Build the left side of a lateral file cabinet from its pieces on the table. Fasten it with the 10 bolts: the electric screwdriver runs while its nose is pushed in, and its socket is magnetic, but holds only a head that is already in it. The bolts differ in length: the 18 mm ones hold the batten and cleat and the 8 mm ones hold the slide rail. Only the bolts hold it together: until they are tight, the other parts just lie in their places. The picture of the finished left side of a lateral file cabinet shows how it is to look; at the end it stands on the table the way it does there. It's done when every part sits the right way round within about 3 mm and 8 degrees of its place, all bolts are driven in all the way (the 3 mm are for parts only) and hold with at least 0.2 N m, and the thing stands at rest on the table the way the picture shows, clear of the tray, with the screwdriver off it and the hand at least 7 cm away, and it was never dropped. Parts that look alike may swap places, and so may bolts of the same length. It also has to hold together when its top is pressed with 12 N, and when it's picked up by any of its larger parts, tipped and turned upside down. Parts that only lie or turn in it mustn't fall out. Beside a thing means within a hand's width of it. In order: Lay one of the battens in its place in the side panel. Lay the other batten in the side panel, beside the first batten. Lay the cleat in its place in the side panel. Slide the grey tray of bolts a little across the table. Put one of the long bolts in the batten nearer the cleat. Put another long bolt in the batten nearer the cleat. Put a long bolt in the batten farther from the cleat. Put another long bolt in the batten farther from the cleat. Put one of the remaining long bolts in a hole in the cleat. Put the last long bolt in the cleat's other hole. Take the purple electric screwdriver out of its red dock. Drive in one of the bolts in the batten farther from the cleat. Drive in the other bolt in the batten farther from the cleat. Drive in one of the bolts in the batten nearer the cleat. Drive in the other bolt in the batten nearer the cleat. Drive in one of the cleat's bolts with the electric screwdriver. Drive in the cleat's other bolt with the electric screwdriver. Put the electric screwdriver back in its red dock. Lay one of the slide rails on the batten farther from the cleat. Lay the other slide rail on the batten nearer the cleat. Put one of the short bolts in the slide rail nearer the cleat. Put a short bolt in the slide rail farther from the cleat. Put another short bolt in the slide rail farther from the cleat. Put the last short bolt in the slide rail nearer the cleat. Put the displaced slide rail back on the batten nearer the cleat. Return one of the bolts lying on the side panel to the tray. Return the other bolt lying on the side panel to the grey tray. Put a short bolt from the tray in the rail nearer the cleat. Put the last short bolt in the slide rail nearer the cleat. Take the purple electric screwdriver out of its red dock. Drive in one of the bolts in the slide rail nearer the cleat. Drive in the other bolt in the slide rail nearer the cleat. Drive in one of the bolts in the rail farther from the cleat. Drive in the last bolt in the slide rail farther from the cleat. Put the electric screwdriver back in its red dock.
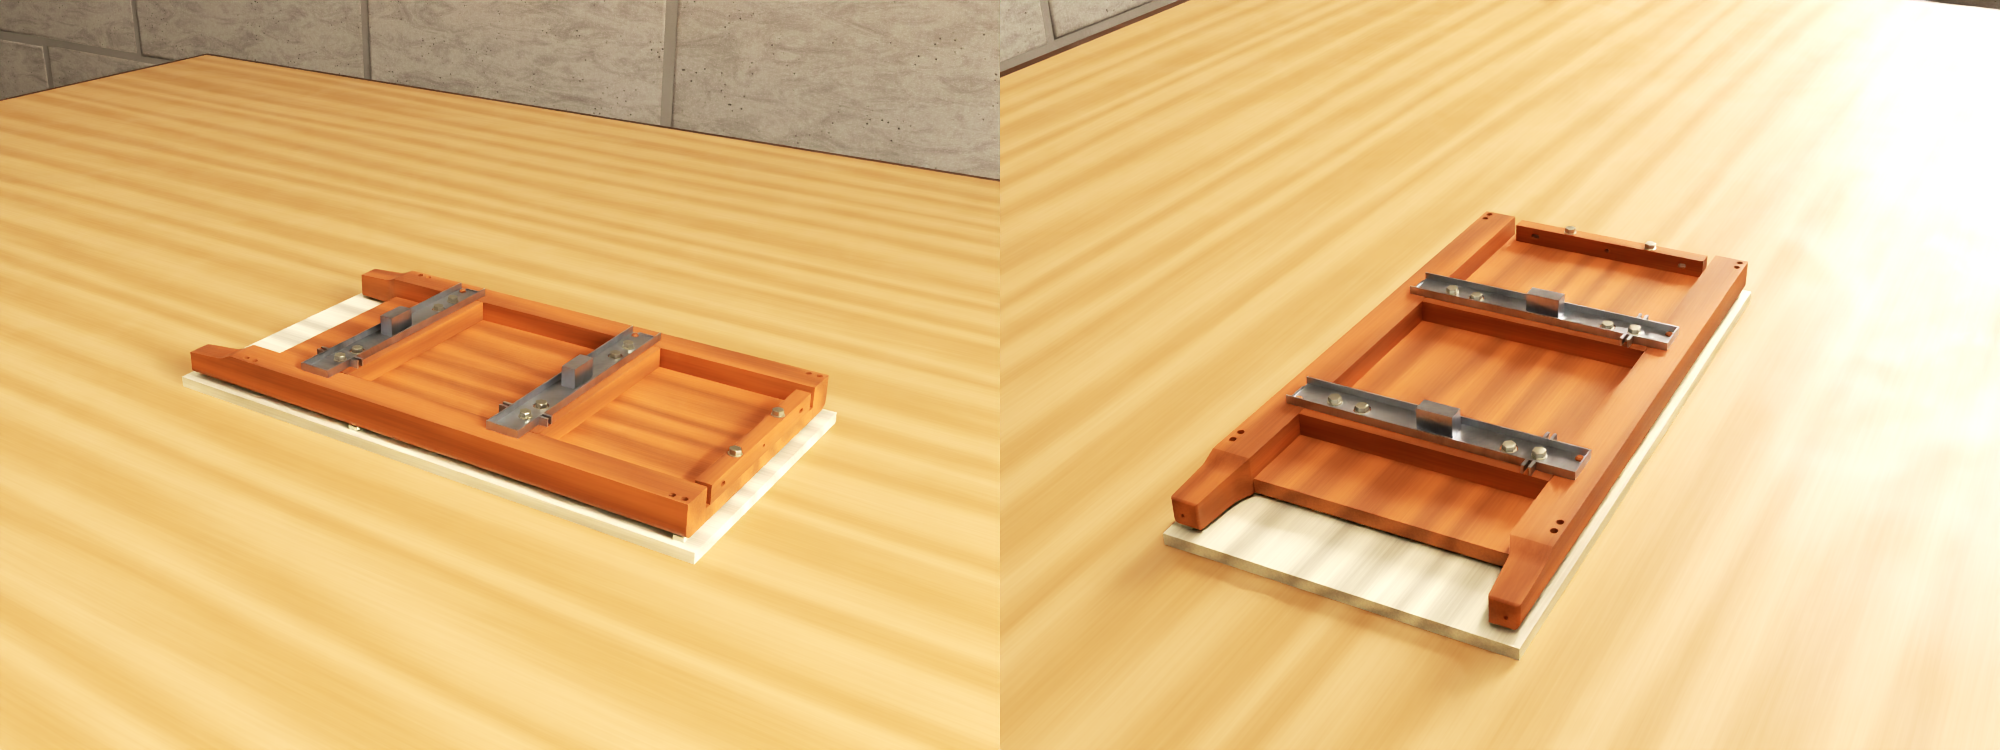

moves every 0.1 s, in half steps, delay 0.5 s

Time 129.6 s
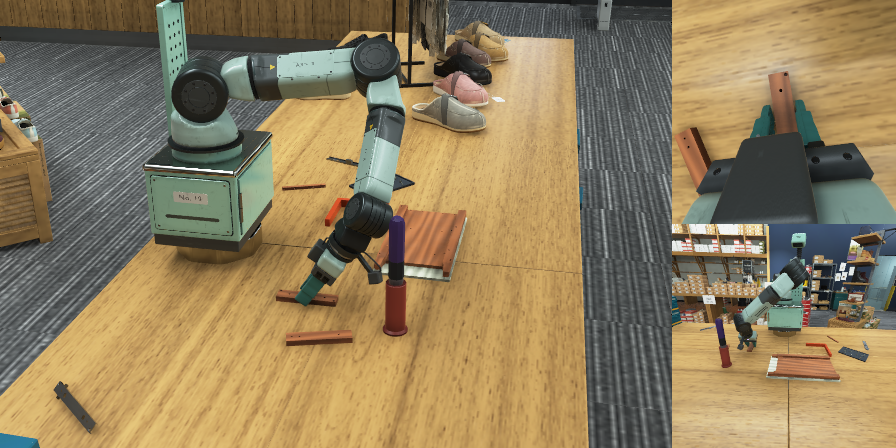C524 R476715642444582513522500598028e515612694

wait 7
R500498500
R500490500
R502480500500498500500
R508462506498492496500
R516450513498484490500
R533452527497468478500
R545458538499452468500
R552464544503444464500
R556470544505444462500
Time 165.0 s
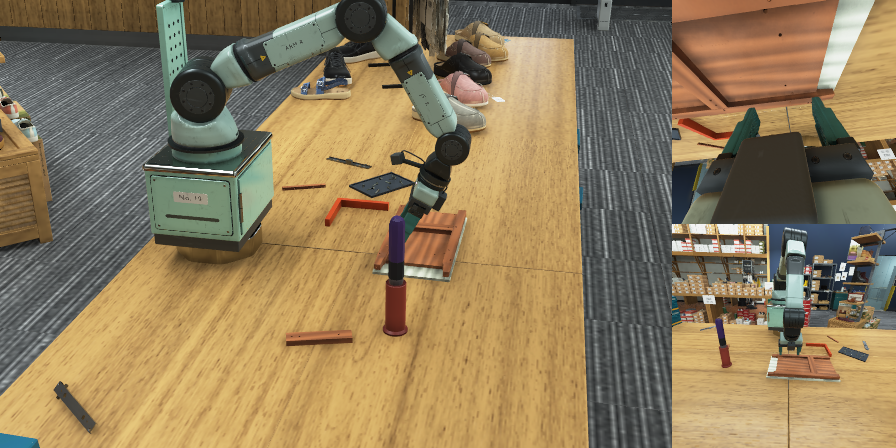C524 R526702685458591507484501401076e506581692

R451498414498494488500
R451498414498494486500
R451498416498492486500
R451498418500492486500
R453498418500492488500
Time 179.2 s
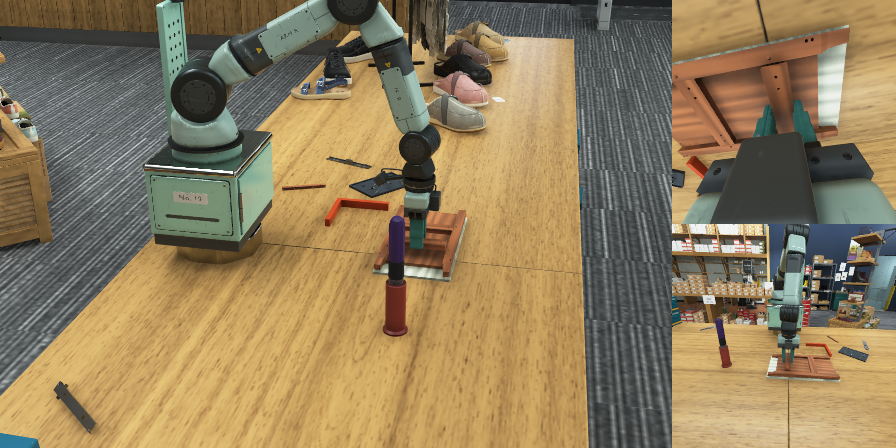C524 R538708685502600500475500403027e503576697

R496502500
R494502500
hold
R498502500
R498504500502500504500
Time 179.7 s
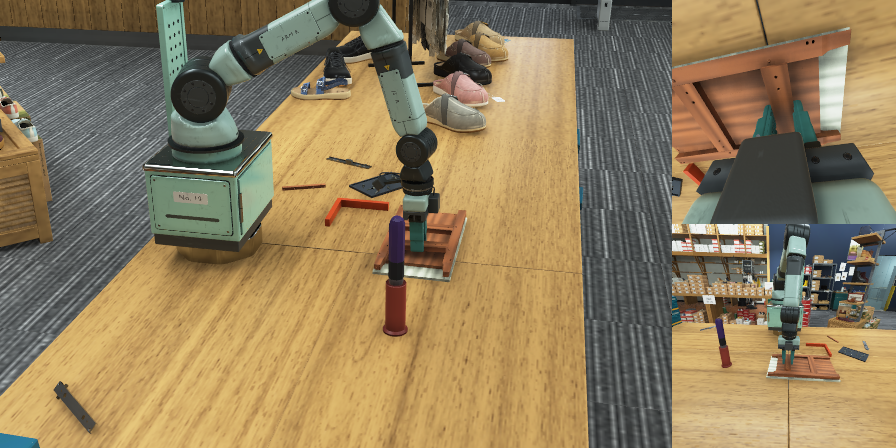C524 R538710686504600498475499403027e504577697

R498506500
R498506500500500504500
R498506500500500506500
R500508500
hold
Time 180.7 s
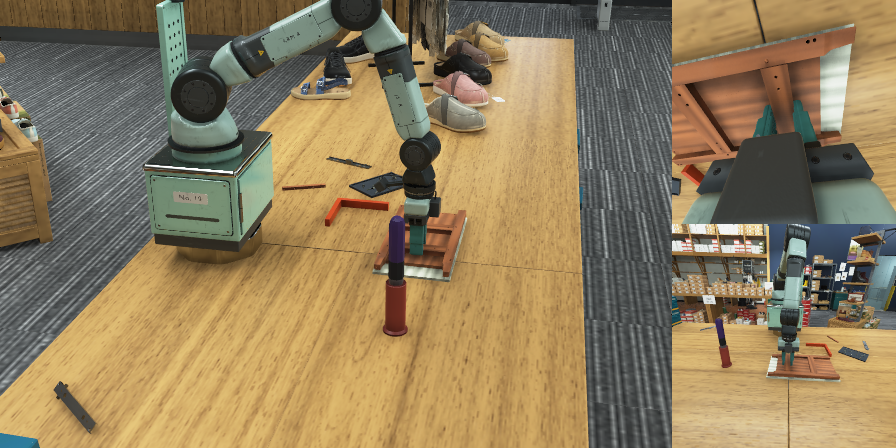C524 R538712685500600499475499403027e505579697

hold
R500502500
R500504500
hold
R500500500500500500500
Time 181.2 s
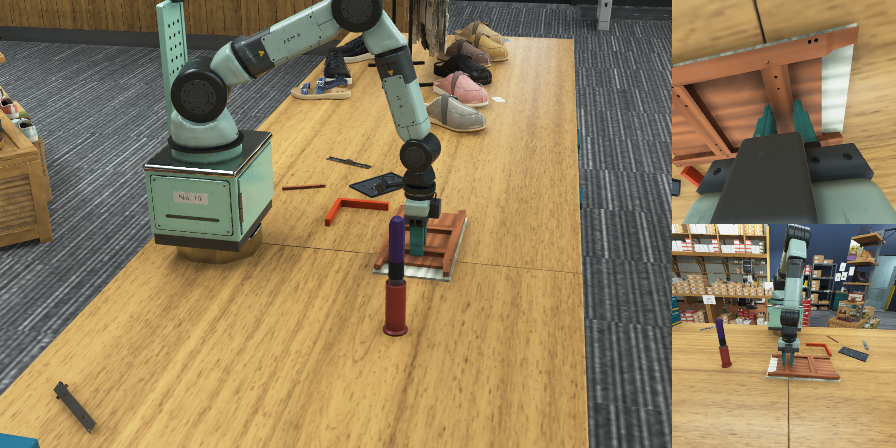C524 R538713686500600499475499403027e505580697

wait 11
R500500500500500500514
hold
hold
hold
hold
hold
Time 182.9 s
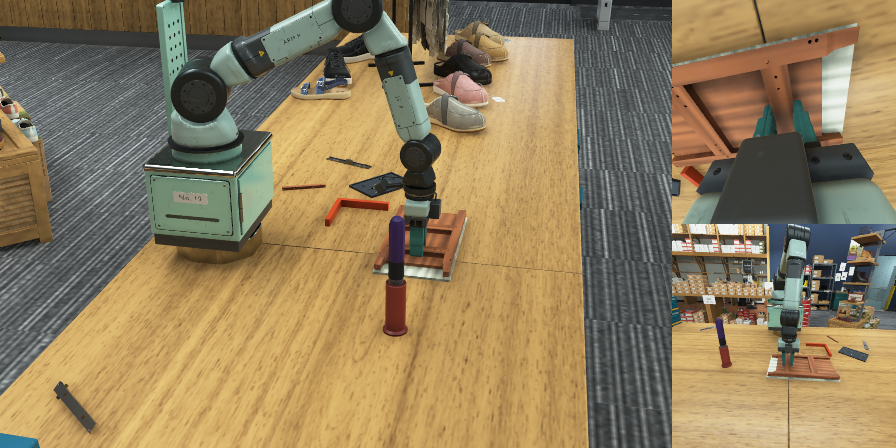C524 R538713686500600499475499403027e505580697

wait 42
R500498500
R500490500
R498478502500498498500
R492464514500492496500
R483458531500484496500
R468466559498470492500
R457480582498458488485
R453488592500454486500
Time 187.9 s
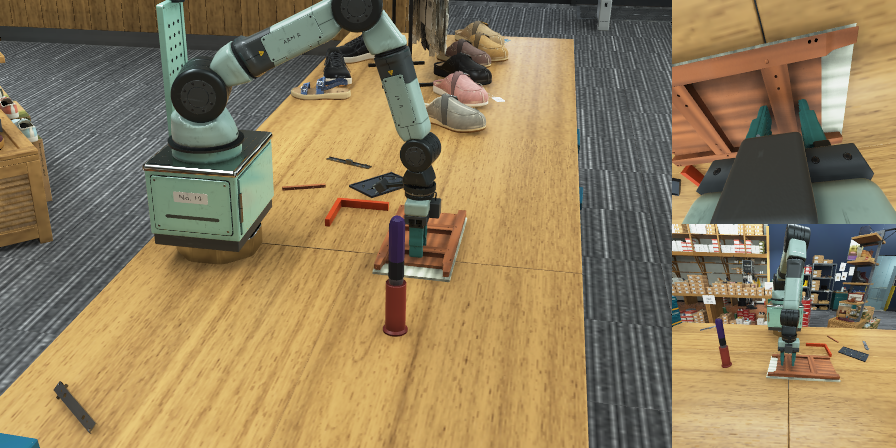C524 R538711686500600499475499403041e504578697

R453492592501452484500
R453496594504452486500
R451496596504452486500
R449498598506452486500
R449500598508452486500
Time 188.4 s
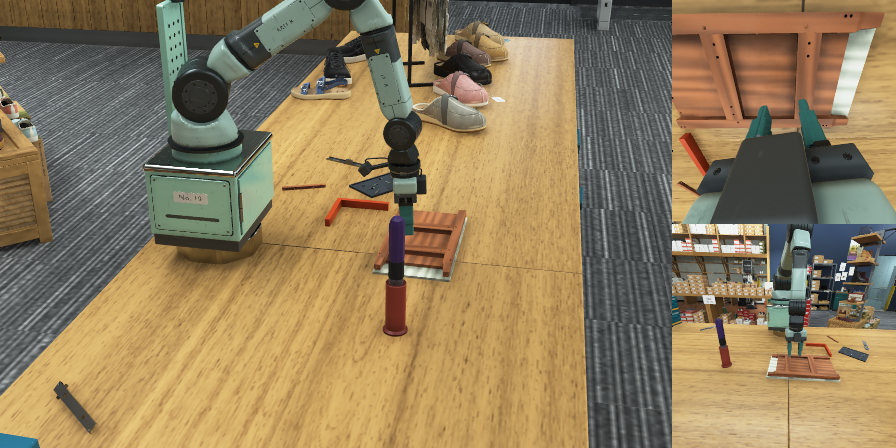C524 R530703700509600500501499400037e497567704

R451502596508452488500
R451502596510452490500
R447502596512452490500
R447504594512452490500
R445504594512452490500
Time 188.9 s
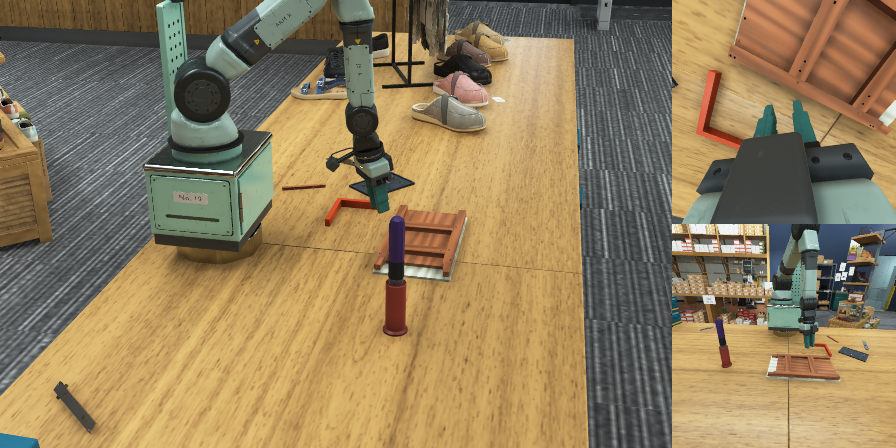C524 R516702726521597510545499411026e494564712

R443506596514452492500
R445506596514452494500
R445508600514452496500
R443508600516452495500
R441510598516452497500
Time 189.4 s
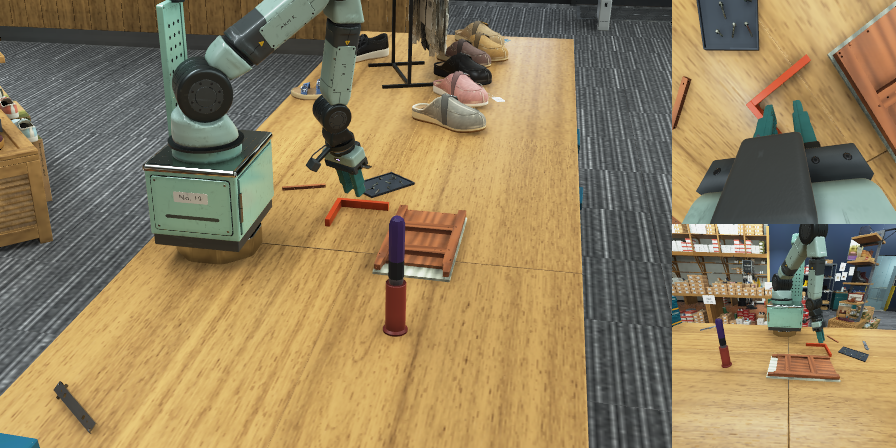C524 R502703752522593529580499440026e494568724

R443510592516454499500
R447512588514456500500
R457520574512462500500
R468524551508472502500
R483522525506486502500
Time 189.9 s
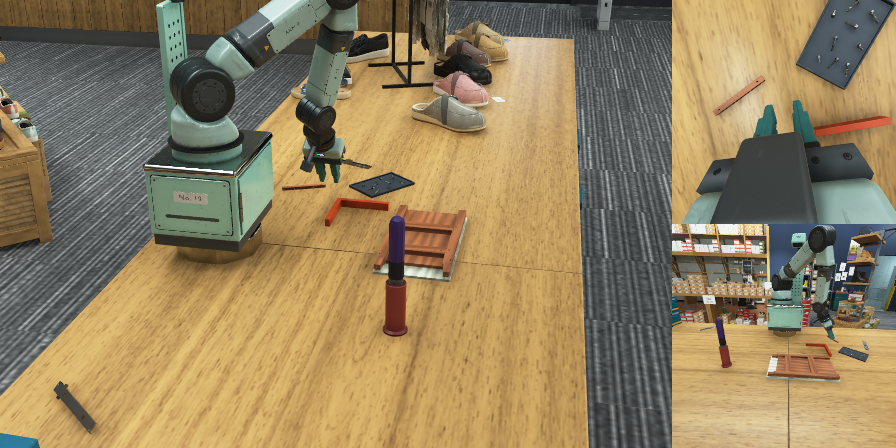C524 R486705779509587549598500482026e495576734

R494518506
R500512500
hold
hold
hold
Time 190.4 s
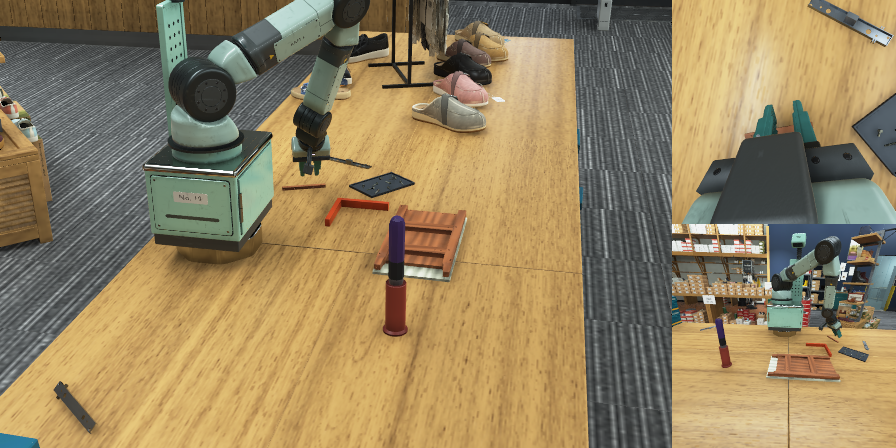C524 R474710798491581558599500516026e498587740

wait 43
R500500500500500500505
R500494500
R498486498500498500500
R498482496498486500497
R496484494498468500500
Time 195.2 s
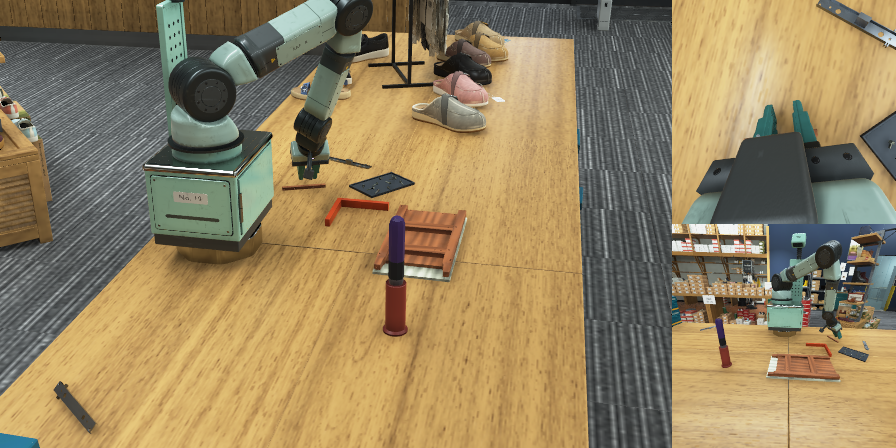C524 R474712798490581558599500516026e499589740

R494492490500452500500
R494498486500440500500
R495502484500436500500
R499502484500436500500e551596402
R497500484500434500500
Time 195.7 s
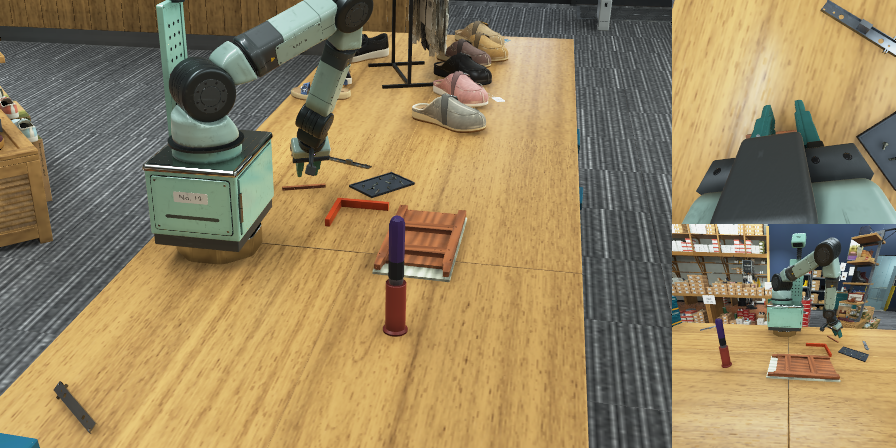C524 R473708798484581556596500528028e500587735

R493500484500434500500
R493502484500436500500
R493502484498436500500
R491502484498434500500
R492502486500436500500
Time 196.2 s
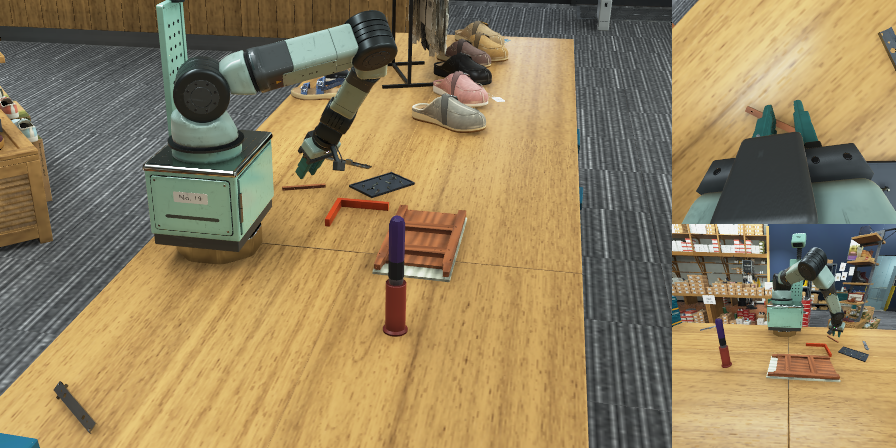C524 R472708794456581538565500576028e513607712

R494504488500442500500
R496506488500454498500
R496508492500470498500
R498512496498486500500
R500512500
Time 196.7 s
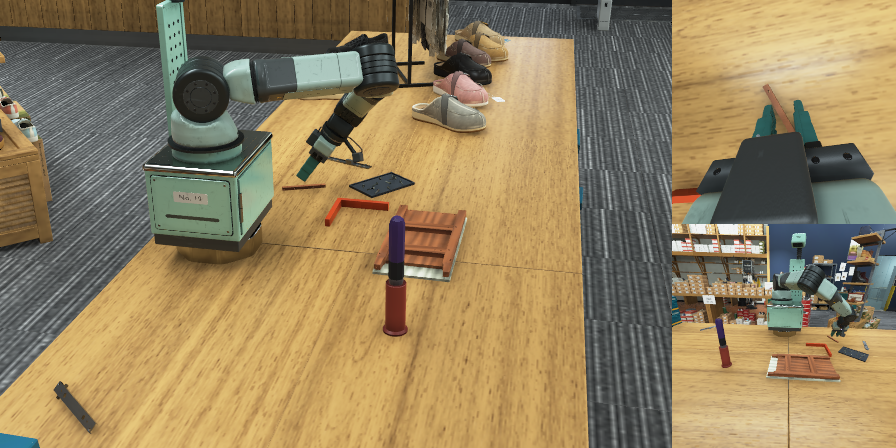C524 R470709790442582505508500600028e514619717

R502506500500500500500
hold
hold
hold
hold
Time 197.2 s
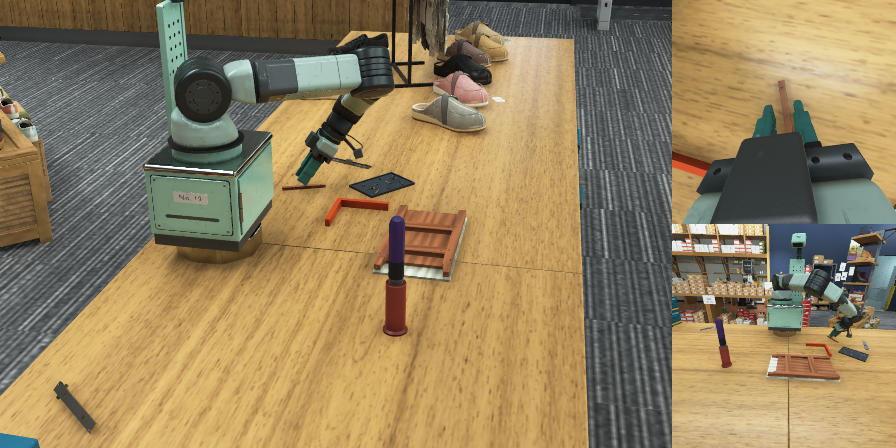C524 R470711788443582490484500599028e512622724

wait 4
R500502500
R500506500
R500510500
R498510500
R498510500
R500510500
R500508500
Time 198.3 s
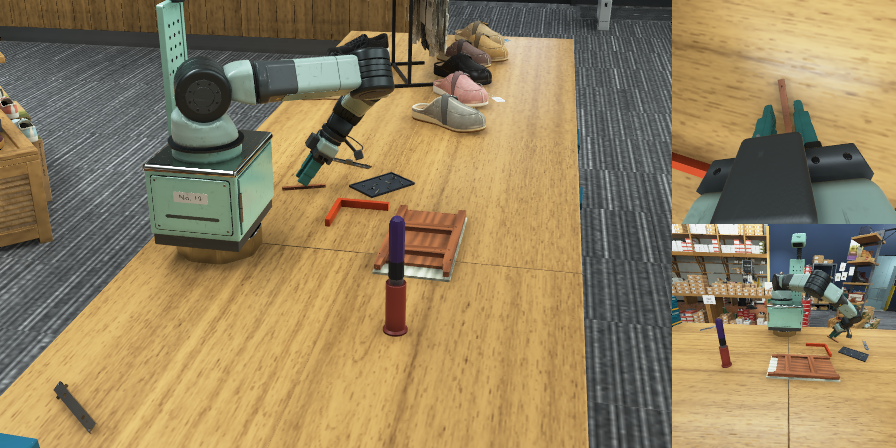C524 R470712788443582491484500599028e512622724

hold
hold
R500500502500500500472
hold
R500500500
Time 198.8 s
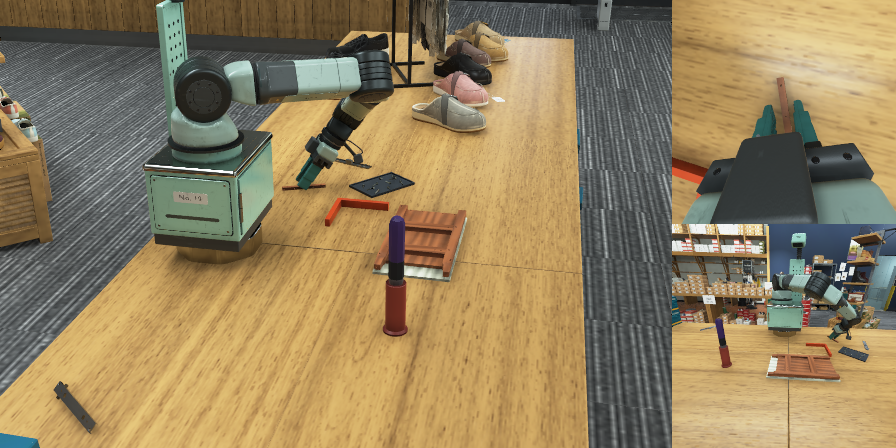C524 R470715788443582491484500599028e512624724

hold
hold
hold
hold
hold
hold
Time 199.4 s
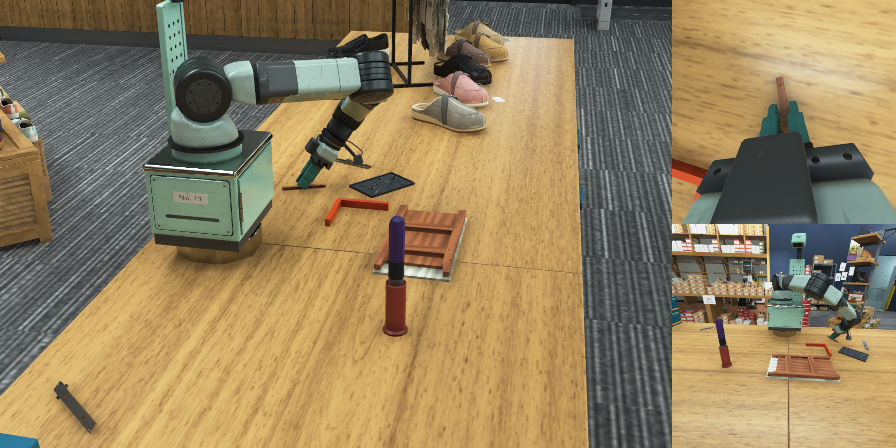C524 R470715788443582491484500599010e512624724

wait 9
R500492500
R500482500
R506466494500506496500e505474480
R515456483502514490500
R531458465501530480500
R544466448499546472500
R550474438497552468500
R552478436493554468500
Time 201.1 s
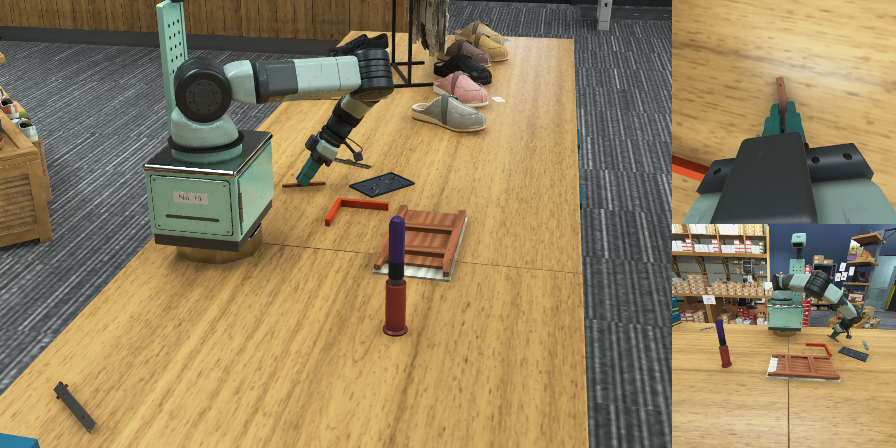C524 R470711787444583492486500599009e513621723

R554482434489556466500
R552484436485556467500
R554484434483556469500e447400528
R558486434479556471500
R558488434475556475500
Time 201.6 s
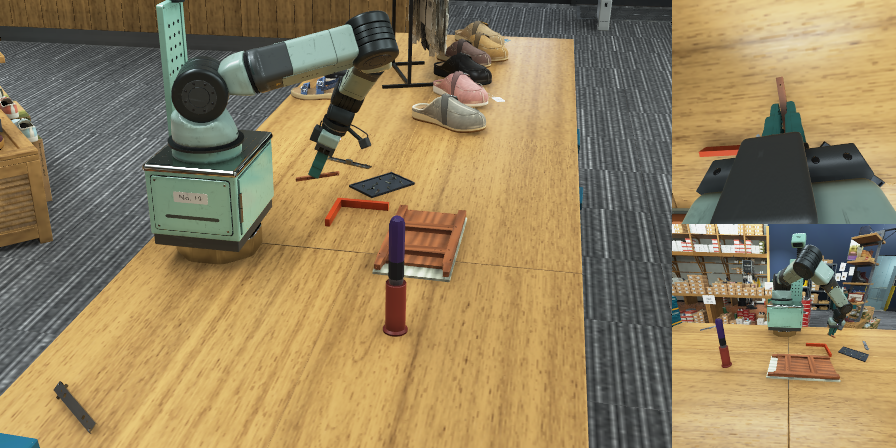C524 R482702774468594509527500596009e511594707

R558488434473556477500
R558490434471556479500
R560490432467558481500
R556492432465556485500
R556494430466556489500
